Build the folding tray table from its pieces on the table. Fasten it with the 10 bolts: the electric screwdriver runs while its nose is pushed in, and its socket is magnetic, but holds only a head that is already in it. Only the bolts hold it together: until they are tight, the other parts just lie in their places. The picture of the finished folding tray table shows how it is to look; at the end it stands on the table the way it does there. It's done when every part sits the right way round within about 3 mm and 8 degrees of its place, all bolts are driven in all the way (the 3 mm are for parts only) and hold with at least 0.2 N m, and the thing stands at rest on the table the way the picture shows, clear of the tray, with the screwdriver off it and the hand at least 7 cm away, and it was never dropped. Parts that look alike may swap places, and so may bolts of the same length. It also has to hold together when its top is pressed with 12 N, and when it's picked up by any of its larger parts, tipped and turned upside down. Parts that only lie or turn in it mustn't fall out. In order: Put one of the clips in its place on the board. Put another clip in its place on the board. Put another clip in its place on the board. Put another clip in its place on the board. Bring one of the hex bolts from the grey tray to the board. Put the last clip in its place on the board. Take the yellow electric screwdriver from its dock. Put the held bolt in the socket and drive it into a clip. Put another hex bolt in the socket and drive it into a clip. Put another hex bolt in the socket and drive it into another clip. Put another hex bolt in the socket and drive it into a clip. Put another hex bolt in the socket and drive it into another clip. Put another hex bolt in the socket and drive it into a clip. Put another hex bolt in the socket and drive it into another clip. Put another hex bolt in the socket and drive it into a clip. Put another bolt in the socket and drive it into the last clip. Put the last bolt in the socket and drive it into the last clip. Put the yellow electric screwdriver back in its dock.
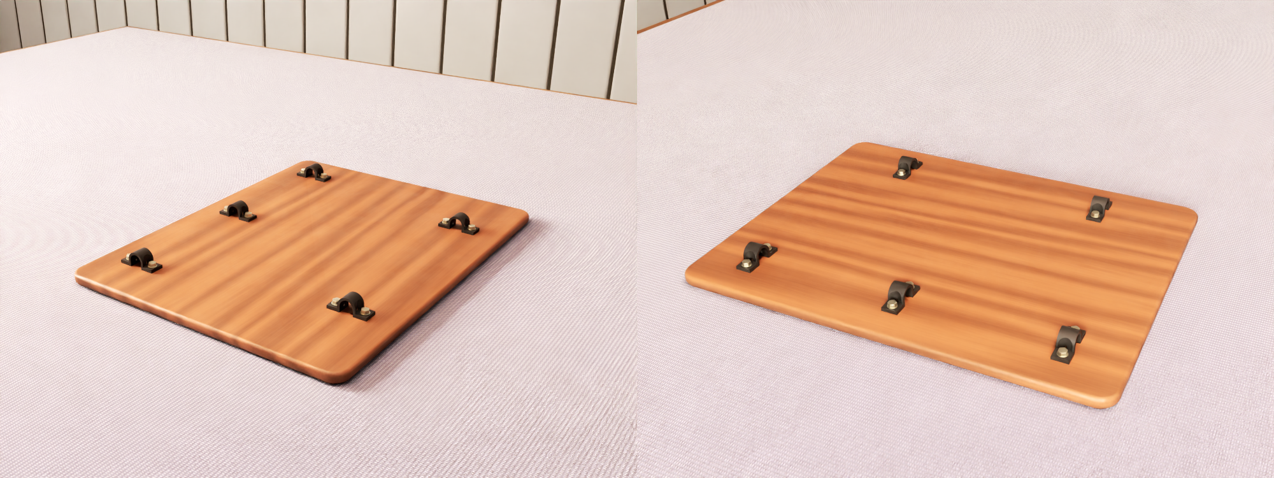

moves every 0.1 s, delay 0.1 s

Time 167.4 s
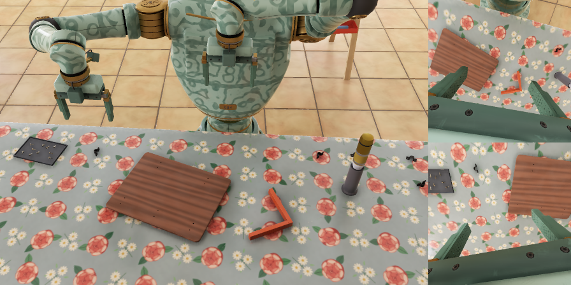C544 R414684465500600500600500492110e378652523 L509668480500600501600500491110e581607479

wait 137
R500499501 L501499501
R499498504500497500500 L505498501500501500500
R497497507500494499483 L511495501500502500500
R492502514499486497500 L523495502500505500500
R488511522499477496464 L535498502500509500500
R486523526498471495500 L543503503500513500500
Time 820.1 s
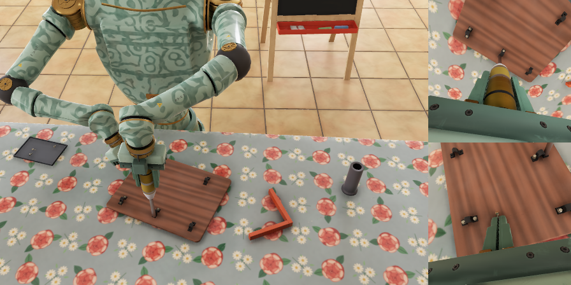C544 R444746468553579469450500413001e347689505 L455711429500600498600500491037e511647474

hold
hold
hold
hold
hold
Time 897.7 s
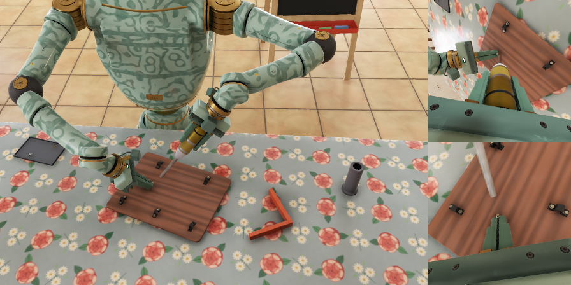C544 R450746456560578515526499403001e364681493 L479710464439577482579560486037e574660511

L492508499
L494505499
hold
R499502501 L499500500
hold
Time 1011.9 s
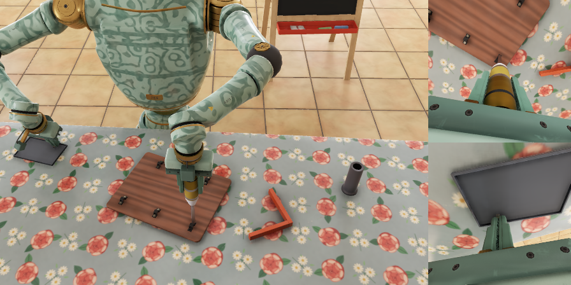C544 R363748505508595532403500525002e316680544 L484709422499600499600501491037e531648478

L500499501
hold
hold
L500500500
hold
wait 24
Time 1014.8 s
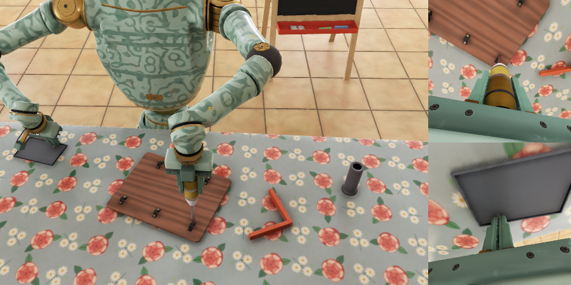C544 R363748505508595532403500525001e316680544 L484709422499600499600501491037e531648478

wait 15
R500497501
R500493501 L501501500
R502486499500502500500 L501502500
R505479497500506501500 L501503500
R510477494501515504500 L500503501
R515478491501525506500 L500503501
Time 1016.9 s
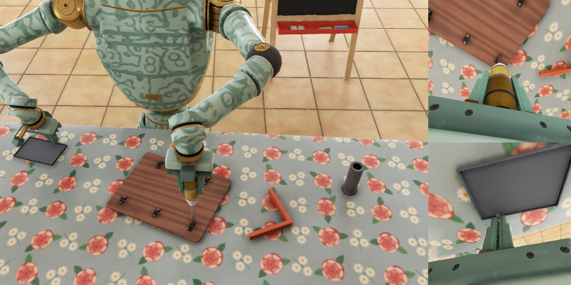C544 R364743505509595531404499529001e315677543 L484710422499600499600501491037e531649478

R521482488502533508500
R525486486503539509500
R527489484504542509500
R528490484504543509500
R528491484504543509500
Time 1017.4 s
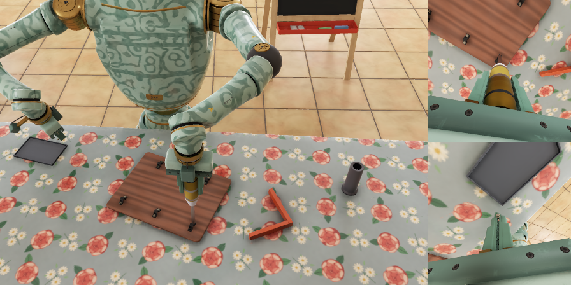C544 R375734498513595529440485578001e318676534 L484710422499600499600501491037e531649478

R528492484504543509500
R528494484505543508500
R528495483506543507500
R529495483506543507500
R529496484507543507500
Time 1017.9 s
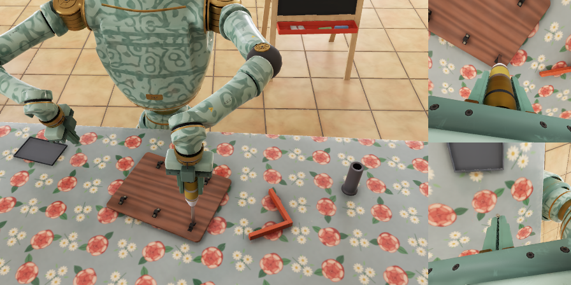C544 R390730489520595525517472594001e324676522 L484710422499600499600501491037e531649478

R529497484508543506500
R529497484508543506500
R529497484508543506500
R529498484508543505500
R529499484509543505500
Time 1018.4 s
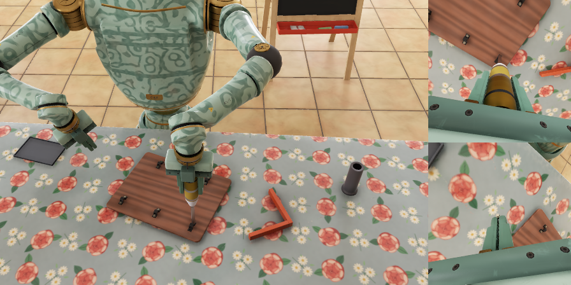C544 R406729480526594521581467548001e332674510 L484710422499600499600501491037e531649478

R528499484510542505500
R528499484511542504500
R528500483511543504500 L500500500
R529501483511543504500
R529502484512542503500
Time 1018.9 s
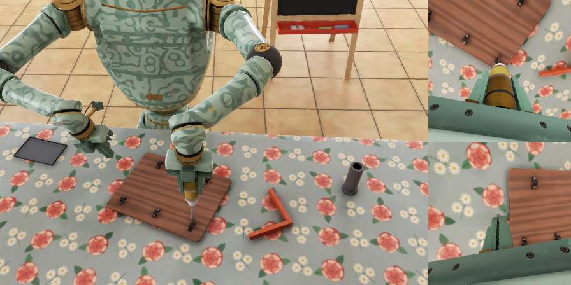C544 R421729471532593517592474470001e342671501 L484710422499600499600501491037e531649478

R529502485512541502500
R529504485513541502500 L500500501
R529505485512537502500
R529506486510531501500
R528508487506521501500
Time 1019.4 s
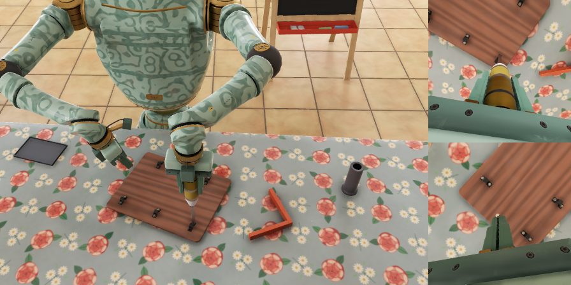C544 R437730462538592513546493411001e354669493 L484710422499600499600501491037e531649478

R527510487503512500500
R524514490501505500500
R521518493
R514520495
R508521498
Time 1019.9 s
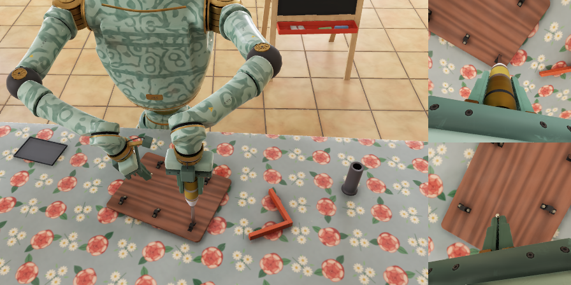C544 R450737456540591511526500403001e368672489 L484710422499600499600501491037e531649478

R503519500
R501516501
R500511501
R500507501500500500500
R500504500
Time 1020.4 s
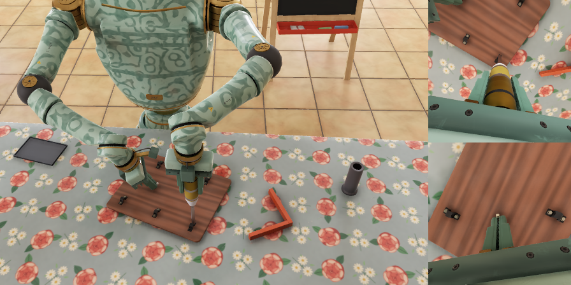C544 R452746456540591510526500403001e372678489 L484710422499600499600501491037e531649478

hold
hold
hold
hold
hold
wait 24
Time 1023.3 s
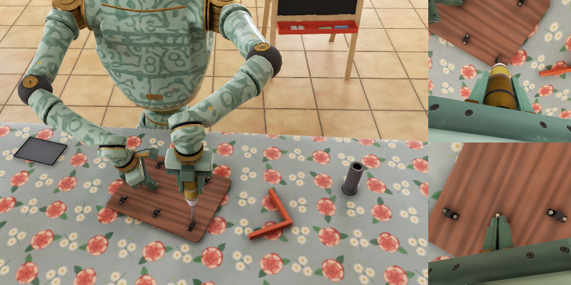C544 R452747455540591510526500403001e372678489 L484710422499600499600501491037e531649478

hold
hold
hold
hold
hold
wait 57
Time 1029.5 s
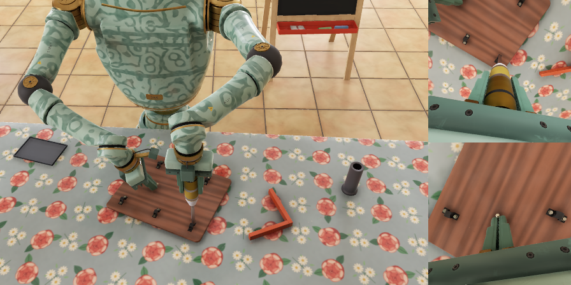C544 R452747455540591510526500403001e372678489 L484710422499600499600501491037e531649478

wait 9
L500500500
L500498500
L500494500
L500490501
L500485503500500501500
L500483508499500503500
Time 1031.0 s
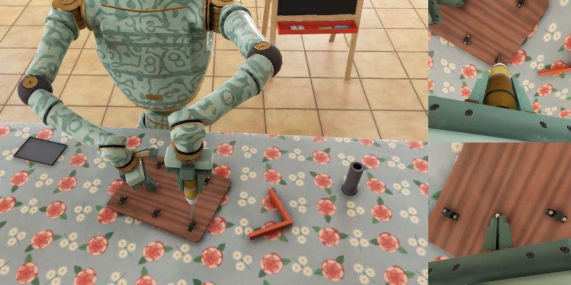C544 R452747455540591510526500403001e372678489 L484707422499600499600501491037e531648478

L501485518497500509500e530492513
L501489529495500516500
L501495540494500522500
L501502546494500525500
L500505548494500526500
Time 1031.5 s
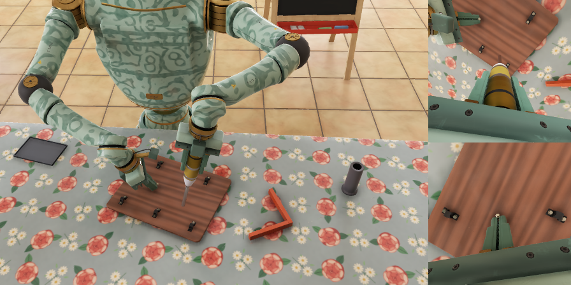C544 R452747455540591510526500403001e373678490 L484703436473596491596526490037e550647487

L499506548494500526500
L498509546494500522500
L496512541495500518500
L493515530498501512500
L491517519499501506500
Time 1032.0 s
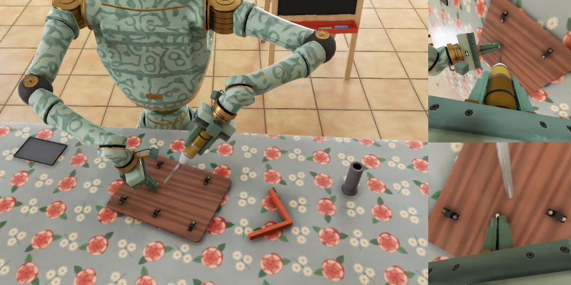C544 R452747455540591510526499403001e373678490 L483708459439577481579559486037e574659510

L490514509
R499504501 L492509502
L496504499
R499503501 L498502499
hold
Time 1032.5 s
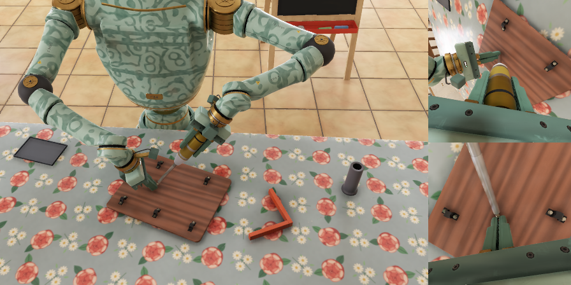C544 R452747455540591510526499403001e373678490 L479714462437575482577562485037e574663511

hold
hold
hold
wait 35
L499500501
L498501501
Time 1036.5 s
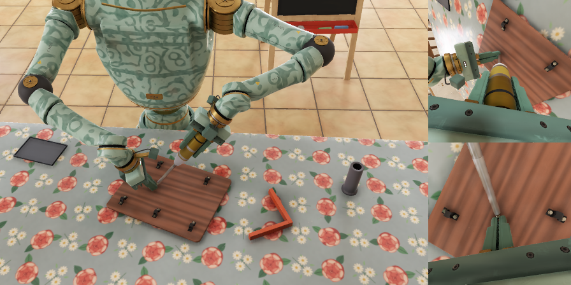C544 R452747455540591510526499403001e373678490 L479715462437575482577562485037e574663511

hold
L499500500
hold
hold
L499499501
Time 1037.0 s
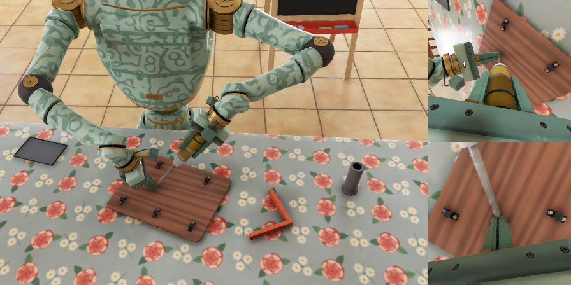C544 R452747455540591510526499403001e373678490 L478715462437575482577562485037e574663511

hold
L499500500
L499500500
L498500500
L498500500
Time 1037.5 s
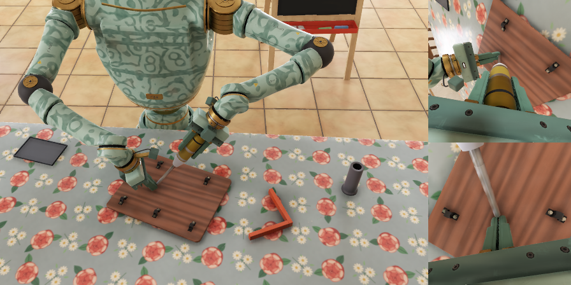C544 R452747455540591510526499403001e373678490 L478716462437575482578561485037e574664510

L497502499
hold
L497502500
hold
hold
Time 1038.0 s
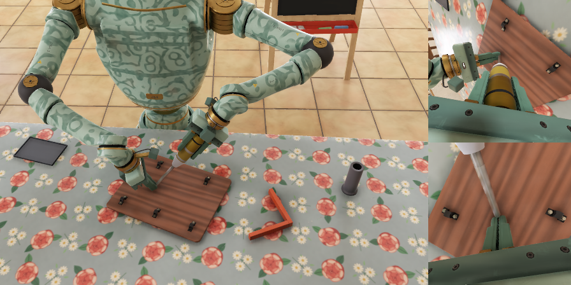C544 R452747455540591510526499403001e373678490 L478716462437575482578561485037e573664510

L498501499
hold
L497502499
hold
L497502499
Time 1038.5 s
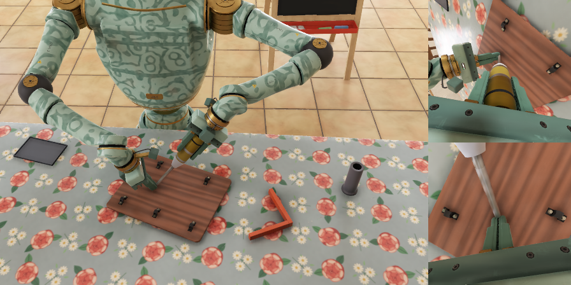C544 R452747455540591510526499403001e372678490 L477717462437576482578561485037e573664509

L498501500
L499500500
L500499500
L500498500
hold
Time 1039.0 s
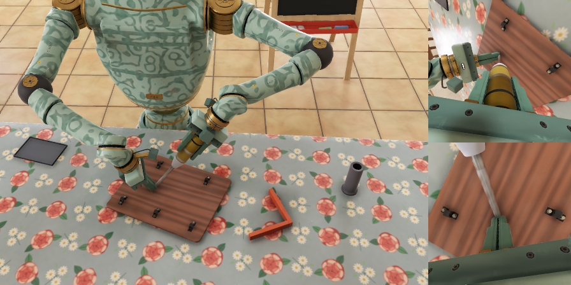C544 R452747455540591510526499403001e372678490 L477717462437575482578561485037e573664509

hold
hold
hold
hold
hold
L500499501
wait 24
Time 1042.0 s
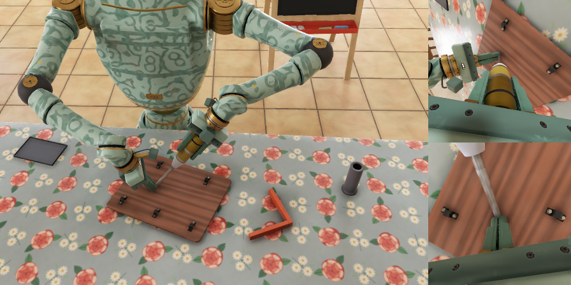C544 R452747455540591510526499403001e372678490 L477717462437575482578561485037e573664509

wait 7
L499499500
L499500500
L498501500
L497502499
L496503499
Le498499496
L497502500
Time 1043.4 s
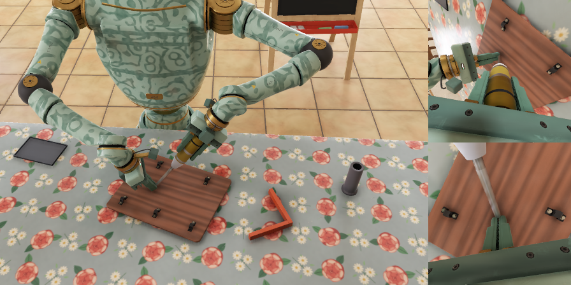C544 R452747455540591510525499403001e372678490 L477717462437575482578561486037e573664509

hold
hold
L499498501
R500500500500500500500 L500499500500500500500
hold
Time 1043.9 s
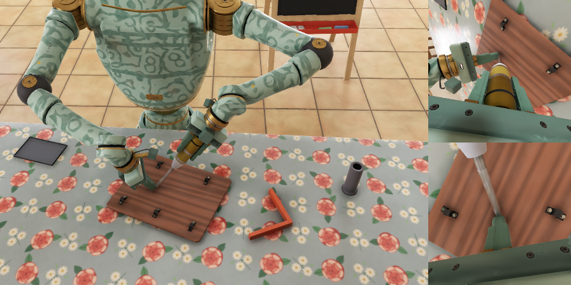C544 R452747455540591510525499403000e372678489 L477718462438576481578560486037e573664508

hold
hold
hold
hold
hold
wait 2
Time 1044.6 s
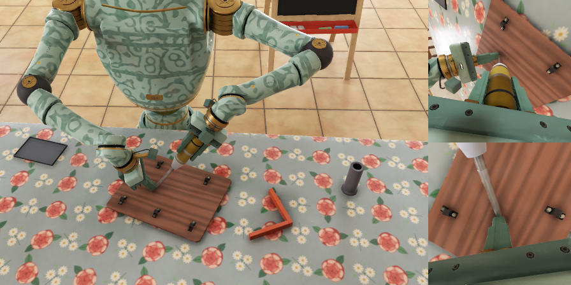C544 R451747455539591510525499403000e372678489 L477718461438576481578561486037e573664508

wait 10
R501500501 L499500501
R503502502 L497501501501500501500
R504503503501499499500 L496501501
L497499501
R503504502 L499497501500501502500
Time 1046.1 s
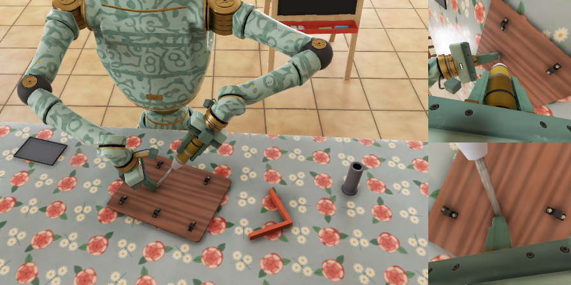C544 R452747455540591510526499403000e372678489 L477718462438576481579560487037e572664508

L500497501
L499497501500501502500
hold
hold
hold
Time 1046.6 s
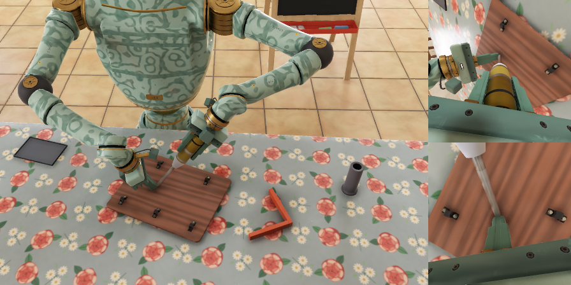C544 R452747455540591511526500403000e372678489 L477717462438576482579560486037e573663509

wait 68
R501503501
R501502501
R501501501
R501499501
R501498501500500500514
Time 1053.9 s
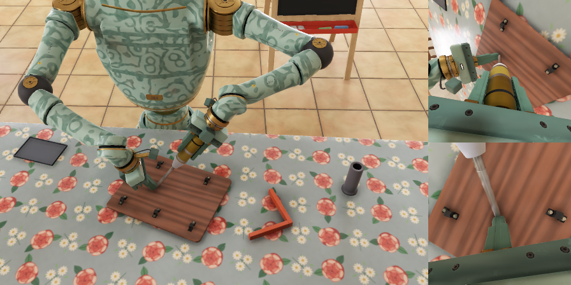C544 R452747455540591511526500403000e372678489 L477717462438576482578560486037e573663509

R501498500500500500509
hold
hold
hold
hold
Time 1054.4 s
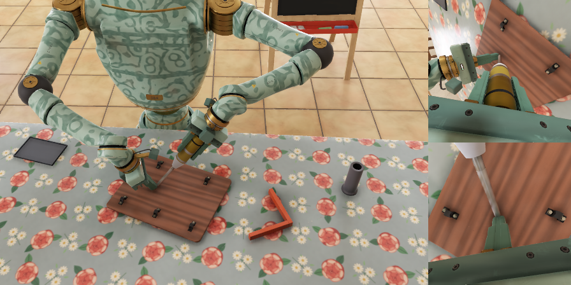C544 R452746455539591511526500403008e373678489 L477717462438576482578561486037e573663509

hold
R500498501
R499495501
R497490500 L500497500
R494486499 L502495501
R485482496 L505491500500500499500
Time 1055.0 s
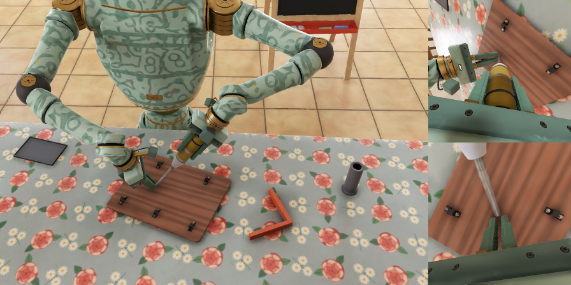C544 R451744455540591511526500404008e372677489 L477717462437576482578561486037e573663509

R475481493500500500503 L507486495500500497500
R466484491500500500503 L508482485502500493500
R463488490500500499491 L507480475504500488500
R469492491 L505479464504500483500
R479496495 L503480457505500480500
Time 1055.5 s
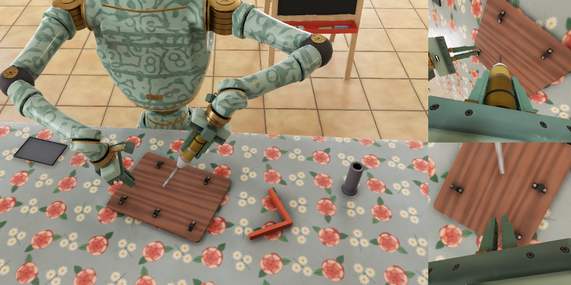C544 R438736451540591510526499403009e361672491 L481710456445582485584553488037e571659505

R490498498 L502481454505500479500
L501483453505500479500
L500485452505499479500
L499488453505499480500
L498496458503500483500
